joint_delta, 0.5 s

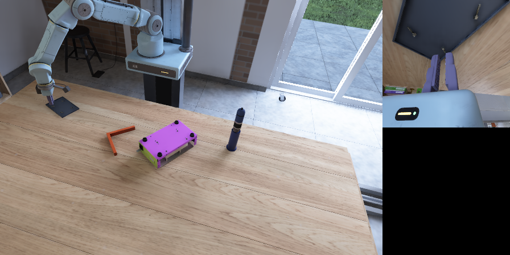R joints 26 62 -12 84 6 38 6, 563 -331 40, 3 -6 -100, 87 50 0, 11. Torso joints 563. Base. Camera 1326 542 825, -71 -14 -69, -26 96 7

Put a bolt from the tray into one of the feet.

R501519509508510467502500 B500500500
